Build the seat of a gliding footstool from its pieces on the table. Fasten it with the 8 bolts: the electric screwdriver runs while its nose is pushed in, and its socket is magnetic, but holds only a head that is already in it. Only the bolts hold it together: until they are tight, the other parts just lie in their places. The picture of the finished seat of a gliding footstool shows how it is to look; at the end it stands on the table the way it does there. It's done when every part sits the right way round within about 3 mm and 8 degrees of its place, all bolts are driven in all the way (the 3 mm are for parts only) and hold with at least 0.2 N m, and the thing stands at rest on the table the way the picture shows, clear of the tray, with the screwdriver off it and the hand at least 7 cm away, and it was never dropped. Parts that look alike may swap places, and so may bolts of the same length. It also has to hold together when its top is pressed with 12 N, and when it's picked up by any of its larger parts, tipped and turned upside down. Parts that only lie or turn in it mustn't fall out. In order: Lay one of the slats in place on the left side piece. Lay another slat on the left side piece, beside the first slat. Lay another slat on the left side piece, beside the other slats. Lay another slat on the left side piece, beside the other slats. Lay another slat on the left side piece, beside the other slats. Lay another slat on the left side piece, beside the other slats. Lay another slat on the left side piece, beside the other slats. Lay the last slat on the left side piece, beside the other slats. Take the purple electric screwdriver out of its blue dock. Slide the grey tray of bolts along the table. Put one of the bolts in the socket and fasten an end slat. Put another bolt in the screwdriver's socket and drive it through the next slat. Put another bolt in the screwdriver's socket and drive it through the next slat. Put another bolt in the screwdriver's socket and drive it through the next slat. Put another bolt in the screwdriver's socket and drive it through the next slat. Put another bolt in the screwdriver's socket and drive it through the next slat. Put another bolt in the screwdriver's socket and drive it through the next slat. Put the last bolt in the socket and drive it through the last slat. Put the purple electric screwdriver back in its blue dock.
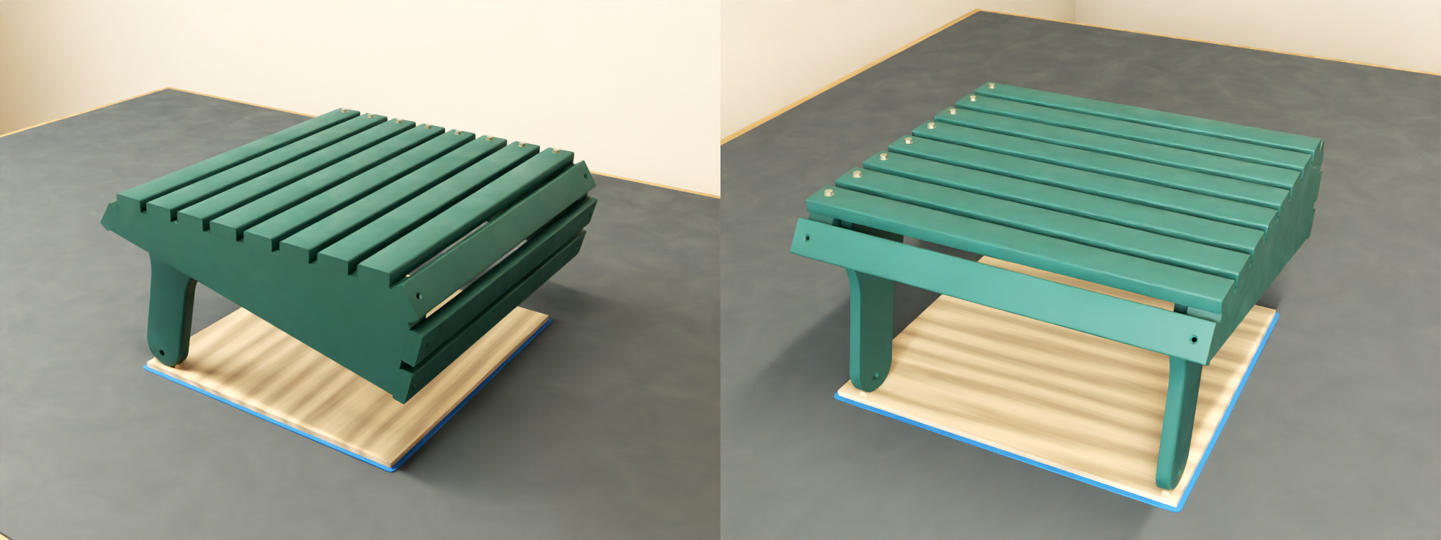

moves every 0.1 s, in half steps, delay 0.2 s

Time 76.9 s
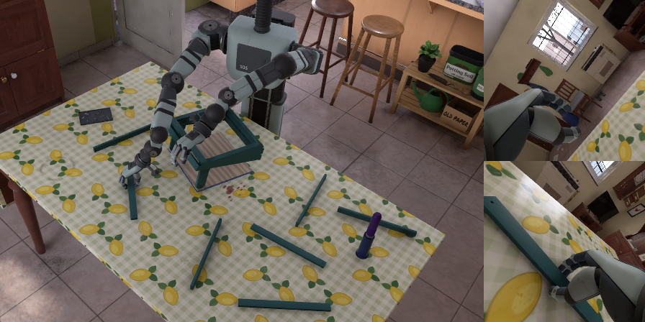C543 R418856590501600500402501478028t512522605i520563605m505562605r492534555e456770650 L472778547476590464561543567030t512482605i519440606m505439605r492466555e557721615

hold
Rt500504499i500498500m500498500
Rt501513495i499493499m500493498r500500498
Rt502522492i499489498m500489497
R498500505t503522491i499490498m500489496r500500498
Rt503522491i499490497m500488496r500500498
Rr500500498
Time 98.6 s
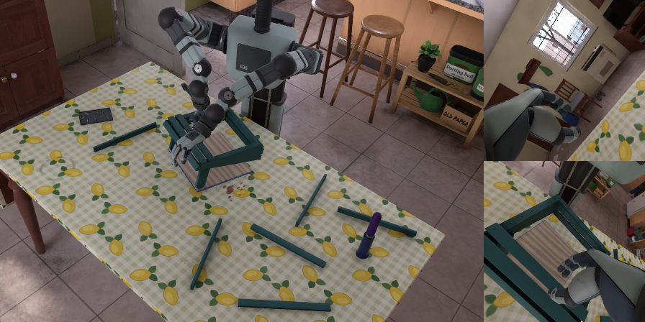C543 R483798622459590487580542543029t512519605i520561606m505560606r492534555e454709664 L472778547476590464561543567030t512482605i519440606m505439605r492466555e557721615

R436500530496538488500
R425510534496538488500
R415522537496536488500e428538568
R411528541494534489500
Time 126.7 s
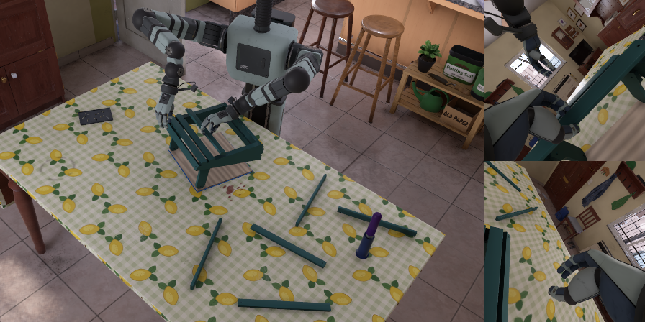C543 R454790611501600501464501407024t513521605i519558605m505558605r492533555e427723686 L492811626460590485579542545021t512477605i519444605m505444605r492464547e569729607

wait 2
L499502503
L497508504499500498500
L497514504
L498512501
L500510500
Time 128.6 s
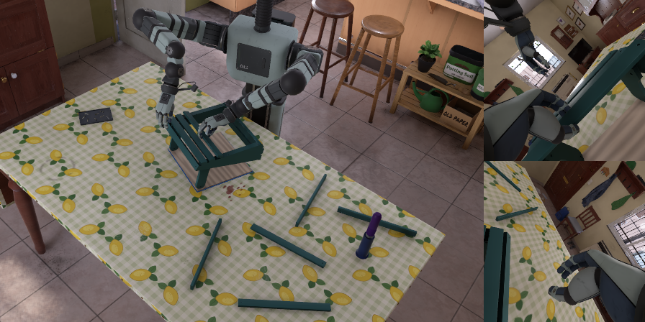C543 R454790611501600501464501407024t513521605i519558605m505558605r492533555e427723686 L489815625461591485579542545021t512477605i519444605m505444605r492464547e566732607

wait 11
Lt502483495
Lt501492498i500504499m500504499
L500500500t500501500i500499500m500500501
Lm500499500
hold
hold
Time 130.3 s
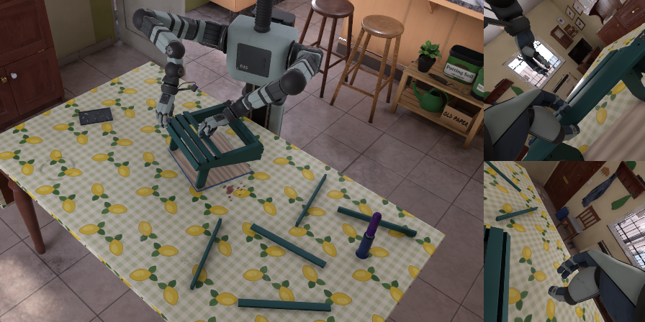C543 R454790611501600501464501407024t513521605i519558605m505558605r492533555e427723686 L489815625461591485579542545024t512479605i519442606m506443606r492464547e566732607

Lt500500499i500499500m500499500
Lt500501500i500498500m500498500
Lt500500499i500499500m500499500
Lt500503500i500497500m500497500
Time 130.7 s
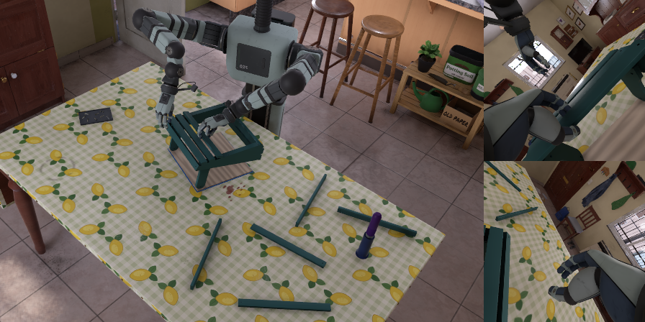C543 R454790611501600501464501407024t513521605i519558605m505558605r492533555e427723686 L489815625461591485579542545026t512480604i519442606m506442606r492464547e566732607

Li500498500m500498500
L504498503
hold
L505494502r500501502
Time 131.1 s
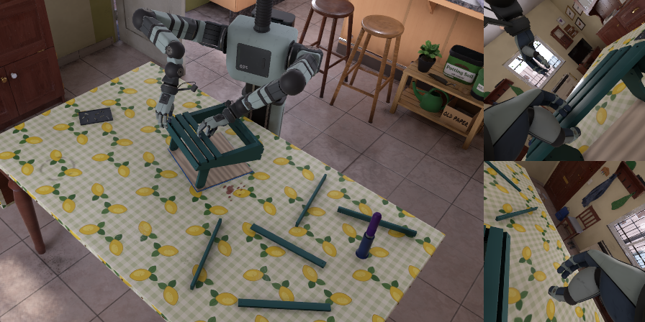C543 R454790611501600501464501407024t513521605i519558605m505558605r492533555e427723686 L489815625461591485579542545030t512482604i519439606m506440605r492464547e566732607

L505492502t500499500r500501504
L508486502r500501504
L510482506r500501505
L509476504r500501504e517494498
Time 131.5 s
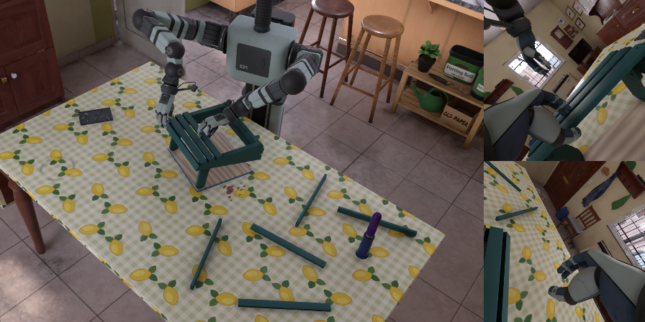C543 R454790611501600501464501407024t513521605i519558605m505558605r492533555e427723686 L490814625461591485579542545031t512483604i519439606m506439606r492465550e567731607

L505472502r500501503
L503468501r500500502
L501468502i501500500
L502476504r500500501
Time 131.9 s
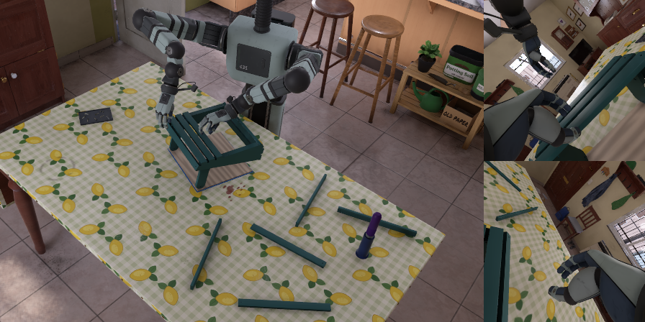C543 R454790611501600501464501407024t513521605i519558605m505558605r492533555e427724686 L491809626461591485579542545030t512482604i519439606m506439606r492466554e570729607

hold
L503496501
hold
hold
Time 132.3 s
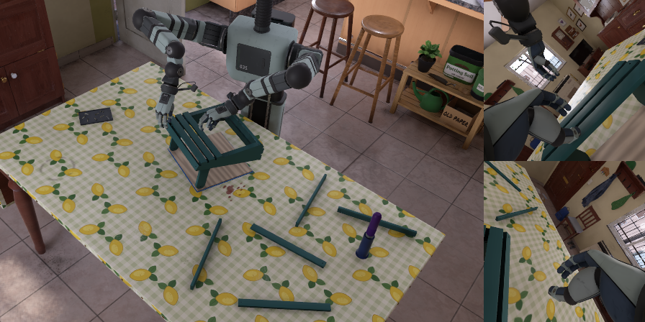C543 R454790611501600501464501407024t513521605i519558605m505558605r492533555e427723686 L491805626461591485579542545030t512482604i520439606m506439606r492466556e571726608

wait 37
L501492502
L501476502
L505462497501498497500e511470508
L515456481503494494500
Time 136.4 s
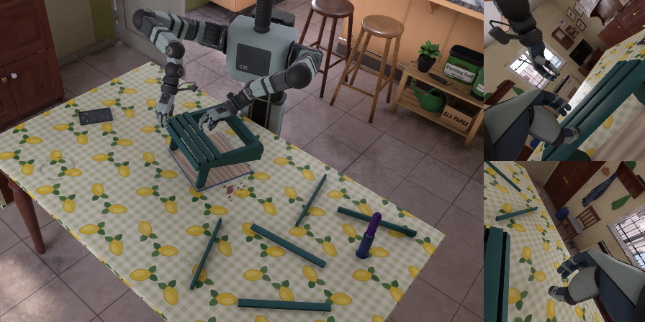C543 R454790611501600501464501407024t513521605i519558605m505558605r492533555e427723686 L491805626461591485579542545030t512482604i520439606m506439606r492466556e571725608

L528464460507492487500
L546486437509490484500
L559506420511488483500t500503500i500498500m500497500
L565518418510490485500t500504500i500496500m500496500
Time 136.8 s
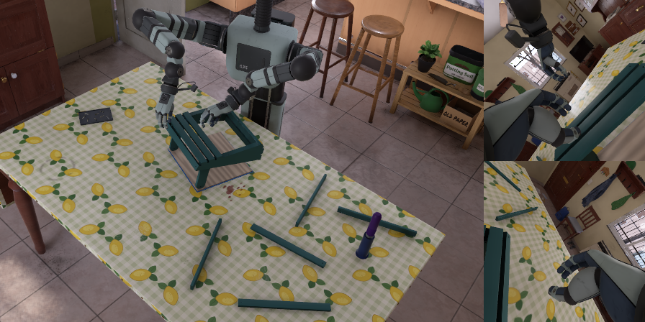C543 R454790611501600501464501407024t513521605i519558605m505558605r492533555e427723686 L493797621466593486579537548030t512482604i520439606m506439606r492466556e575718610

L565524418507490487500t500502501i500498500m500498500
L564528420506490490500t501504501i500496500m500496500e574532490
L561528419504490491500t501504500i500496500
L561530419504492491500
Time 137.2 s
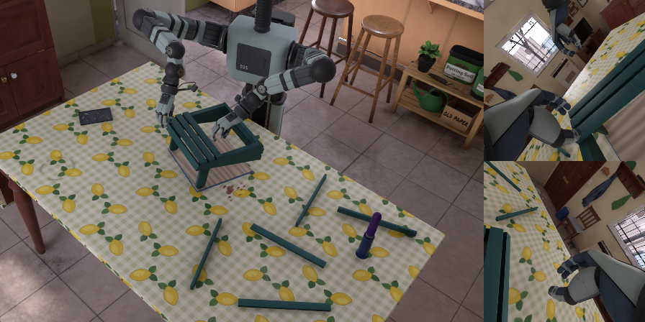C543 R454790611501600501464501407024t513521605i519558605m505558605r492533555e427723686 L506801604477597490579524557036t512485604i520436606m506436606r492466556e592718608

L561530419504492491500
L566532419505492493500t500501500
L566530419503492494500
L565532418503490494500
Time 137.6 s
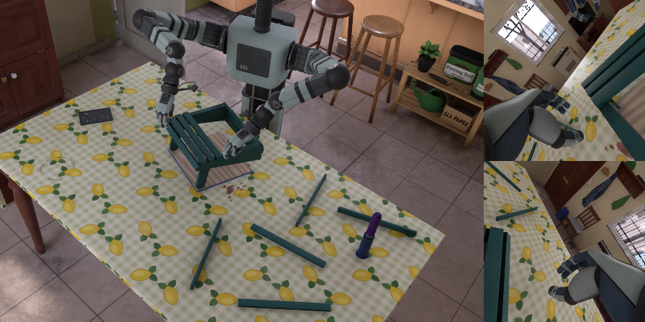C543 R454790611501600501464501407024t513521605i519558605m505558605r492533555e427723686 L519807587484598493576517562043t513489605i520432606m506433606r492466556e605724607

L563532418503490494500e521528498
L562532421503490494500
L564532425502490495500
L564534425502490495500
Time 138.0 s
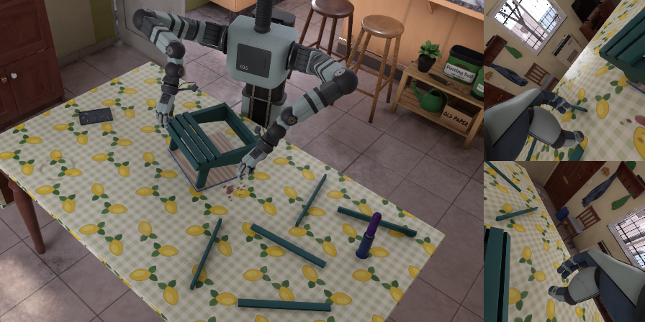C543 R454789611501600501464501407024t513521605i519558605m505558605r492533555e427723686 L531813572488599495573512567044t513489605i520432606m506433606r492466556e612729607

L565536426502490495500
L563538427503490494500
L563540427503488494500
L562542426503486496500
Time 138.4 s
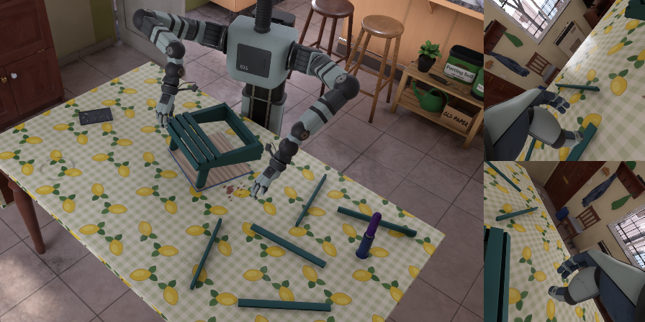C543 R454790611501600501464501407024t513521605i519558605m505558605r492533555e427723686 L546821553494600496568507573044t513489605i520432606m506433606r492466556e614734606

L563546427503486496500
L559550436503484496500
L549552448503484496500
L535552463501488497500
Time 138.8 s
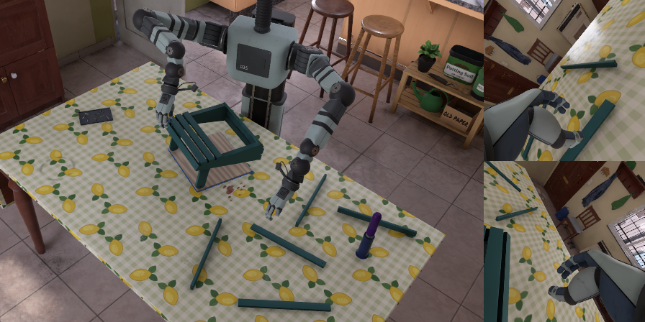C543 R454790611501600501464501407024t513521605i519558605m505558605r492533555e427723686 L559831538497600499562503579044t513489605i520432606m506433606r492466556e610742604

L522550477499492498500
L511548492
L503538501
L499518503
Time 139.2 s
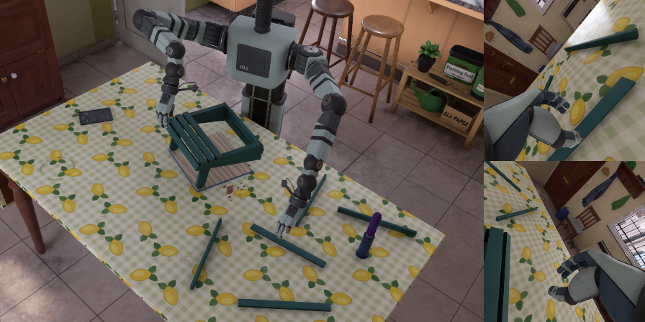C543 R455790611501600501464501407024t513521605i519558605m505558605r492533555e427723686 L567841529499600500555500584044t513489605i520432606m506433606r492466556e605752602

hold
hold
L500498504
hold
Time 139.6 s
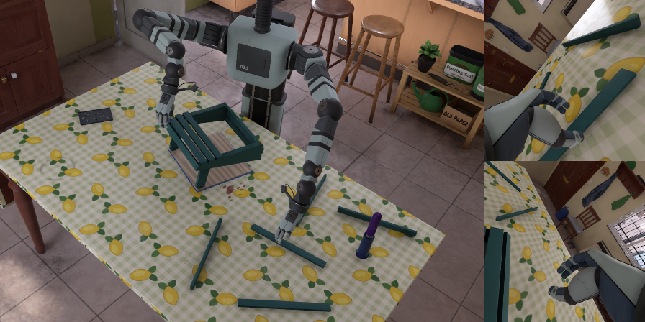C543 R454790611501600501464501407024t513521605i519558605m505558605r492533555e427723686 L567847528499600500554500584044t513489605i520432606m506433606r492466556e603757602

hold
L501498502
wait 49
L503506501
L506516499
L506524499
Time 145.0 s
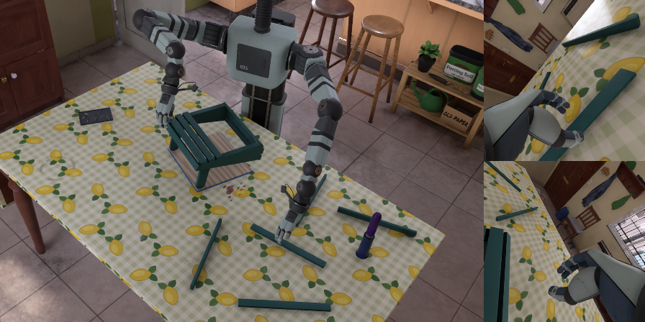C543 R454790611501600501464501407024t513521605i519558605m505558605r492533555e427723686 L567847528499600500554501584044t513489605i520432606m506433606r492466556e603757602

L505526497500498500500
L504524498
L503518501t500498500i500502500m500501500
L500512504t500496499m500503499
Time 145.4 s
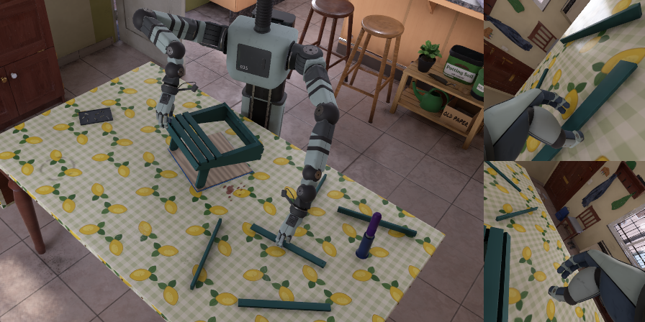C543 R454790611501600501464501407024t513521605i519558605m505558605r492533555e427723686 L569853527500600500553500585044t513489605i520432606m506433606r492466556e601762602

L502508504t501488498i499506499m499506498r500500498
L501504502t500499500i500501500m499500500r500501500
Lm500498501r500500501
Lt499505501i500498500r500500501
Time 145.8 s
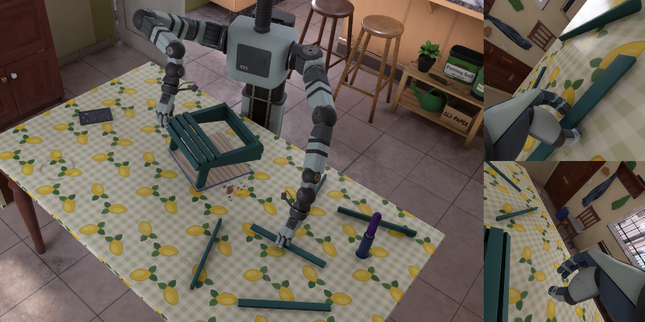C543 R454790611501600501464501407024t513521605i519558605m505558605r492533555e427723686 L569856527500600500553500585033t513482604i520436605m505437604r492466555e600765603

Lt499500500i500501500m500501500
Lt500495499i500503499m500503499
Lt501486498i499507499m500506499r500500498
Lt500500501i500501500m500501500r500499500
Lt500503501r500500501
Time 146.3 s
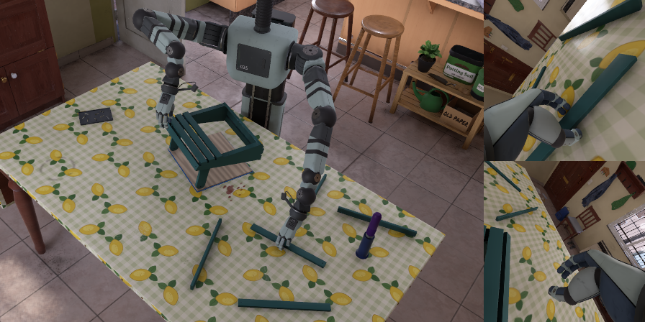C543 R454790611501600501464501407024t513521605i519558605m505558605r492533555e427723686 L569856527499600500553500585036t512484604i520436605m505436605r492466556e599766603

Lt500505501i500501501m500502501r500500501
Lt500502500i500504500m500504500
Li500505500m500505500
Li500505500m500505500
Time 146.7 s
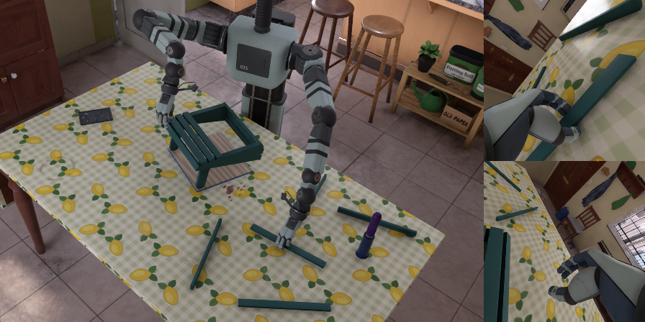C543 R454790611501600501464501407024t513521605i519558605m505558605r492533555e427723686 L569856527499600500553500585031t513482605i520438605m505438605r492466556e599766603

Li500505500m500505500
Li500505500m500505500
Lt500493499i500503499m500503499r500500499
Lt501483496i499506498m500506497r500500497
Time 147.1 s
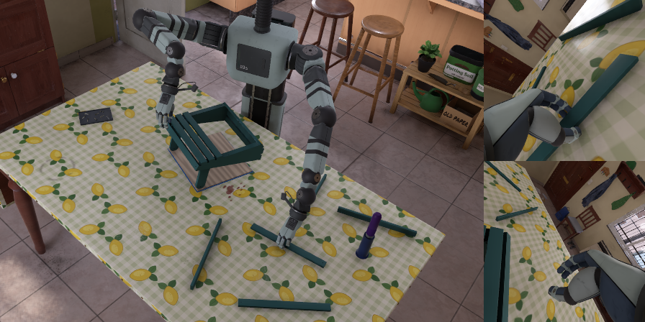C543 R454790611501600501464501407024t513521605i519558605m505558605r492533555e427723686 L569856527499600500553500585026t513482605i520444606m505444605r492466556e599766603

Lt502475492i498510496m500509495
Lt502477493
Lt502477493i499512496m499511496r500500498
L499496503r500500498
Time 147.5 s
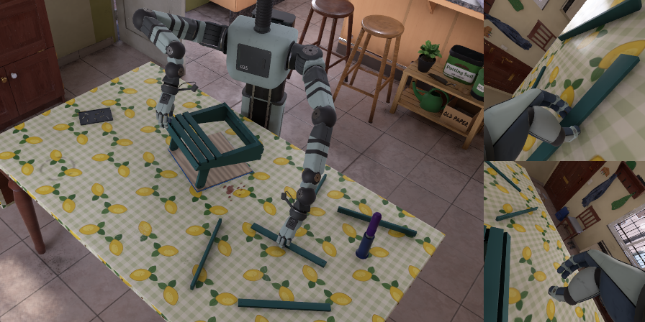C543 R454789611501600501464501407024t513521605i519558605m505558605r492533555e427723686 L569856527500600500553500585021t513480604i520446605m505446605r492466553e599766603

L499496503r500500498
Lr500500498
Lr500500498
Lr500500498
Lr500499498
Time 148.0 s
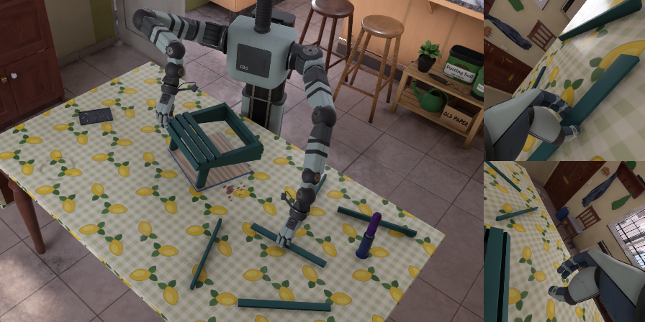C543 R454790611501600501464501407024t513521605i519558605m505558605r492533555e427723686 L569856527500600500553500585021t513480604i520446605m505446605r492466550e599766603

hold
Lr500499499
Lr500499499
hold
Lr500499499
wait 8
L499496503
L499484503
L500466504
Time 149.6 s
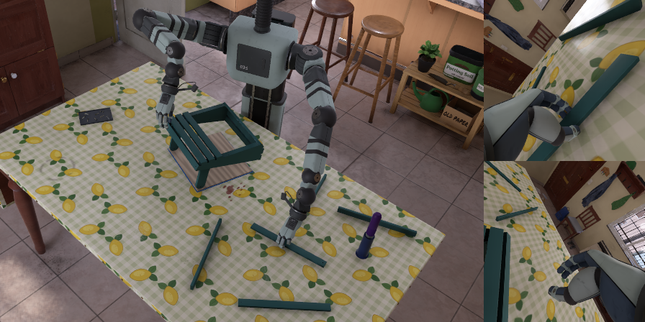C543 R454790611501600501464501407024t513521605i519558605m505558605r492533555e427723686 L569856527500600500553500585021t513480604i520446605m505446605r492464547e599766603

L500446504e521460498
L500430504
L501416502
L502408504
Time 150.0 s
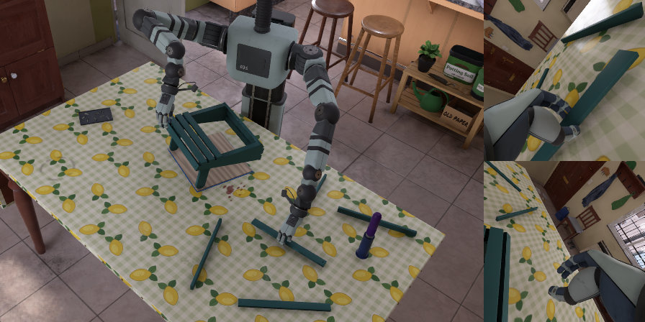C543 R454790611501600501464501407024t513521605i519558605m505558605r492533555e427723686 L569850527500600500553500585021t513480604i520446605m505446605r492464547e602760602

L500400504
L502398504
L501396502
L501396502
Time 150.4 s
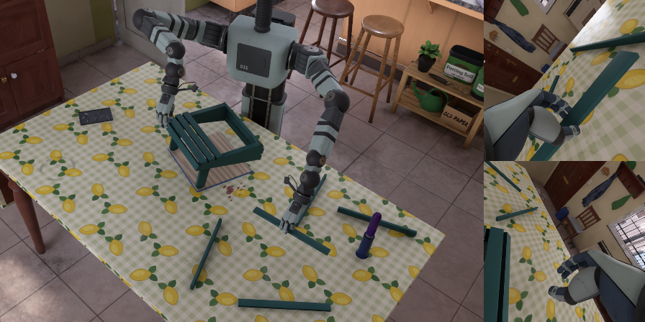C543 R455790611501600501464501407024t513521605i519558605m505558605r492533555e427723686 L569832527499600500553501585021t513480604i520446605m505446605r492464547e608746603

L500400500
L500408500e501460511
L498420501t503476492
L500430500
